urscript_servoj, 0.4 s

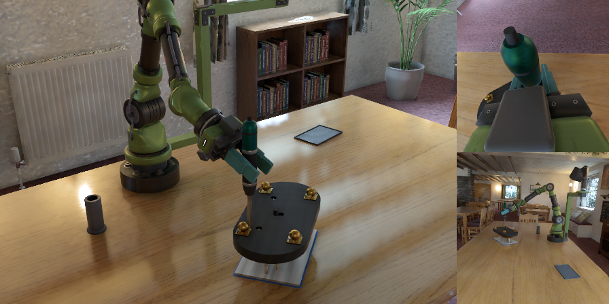R joints -14 13 -30 115 96 36 -124, 534 -26 250, 86 23 -47, 26 -97 0, 35. Camera 1268 -612 718, -74 52 -42, 58 81 -2
servoj([-0.2528, 0.2352, -0.5279, 2.0018, 1.6673, 0.6229, -2.1559])
rq_move(161)

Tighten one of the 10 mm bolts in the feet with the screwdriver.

servoj([-0.2571, 0.2243, -0.5297, 2.0289, 1.7308, 0.6303, -2.2341])
rq_move(255)
